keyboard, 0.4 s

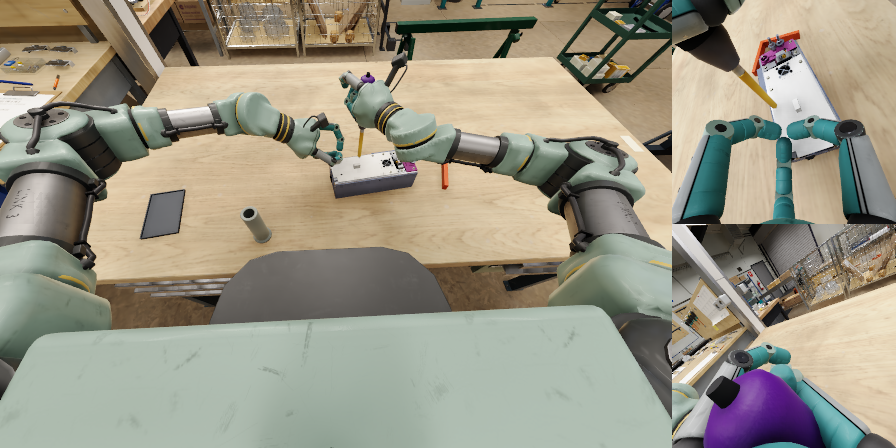R 20 299 546, -54 4 84, 40 89 22, 9, tips 0 0 136, -14 -8 56, 18 -12 84. L 11 432 459, 80 59 15, 24 -7 -97, 8, tips 0 12 133, 10 -6 132, -11 -6 133. Base. Camera 537, 0 87 49, 100 0 0

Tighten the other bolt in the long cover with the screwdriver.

R> a1 f2 x9 L> x1
